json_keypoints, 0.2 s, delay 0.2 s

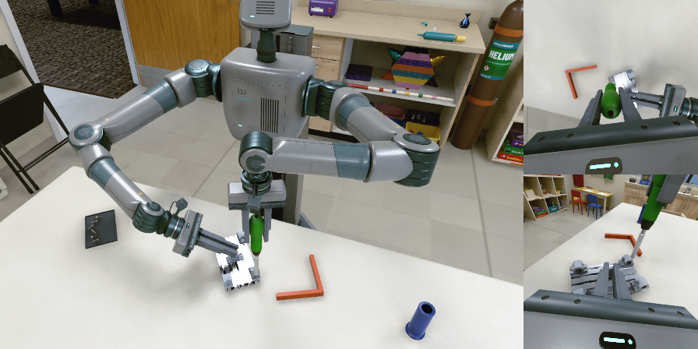R 527 72 61, -24 85 -46, 96 28 1, 10. L 568 160 200, 0 0 -100, 43 -90 0, 36. Base. Camera 1135 379 889, -73 -27 -63, -35 94 1
{"right": {"points": [556.3, -30.4, 116.1, 513.0, 67.8, 60.5, 541.3, 76.0, 60.6]}, "left": {"points": [567.5, 160.9, 320.5, 579.6, 135.0, 200.6, 555.6, 185.8, 200.4]}, "base": [0.0, 0.0, 0.000]}

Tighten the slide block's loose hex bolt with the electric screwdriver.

{"right": {"points": [555.3, -30.4, 113.3, 511.9, 67.2, 56.7, 540.5, 75.5, 56.8]}, "left": {"points": [568.1, 160.9, 310.1, 578.1, 139.3, 190.2, 558.2, 181.3, 190.0]}}
